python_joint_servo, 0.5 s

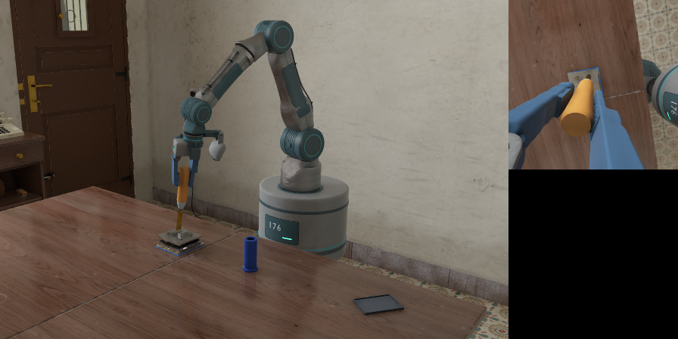R joints 19 15 118 -13 46 -68, 448 -190 976, -1 -17 -99, -85 52 -8, 32. Torso joints 142. Base. Camera 1752 979 1505, -79 -55 -27, -57 82 1
arm.servo_j([0.338, 0.265, 2.056, -0.227, 0.794, -1.191])
arm.gripper.move(0.032)
torso.move(0.142)
base.move(0.000, 0.000, 0.000)

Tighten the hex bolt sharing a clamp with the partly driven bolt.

arm.servo_j([0.410, 0.283, 2.018, -0.116, 0.825, -1.346])
arm.gripper.move(0.000)
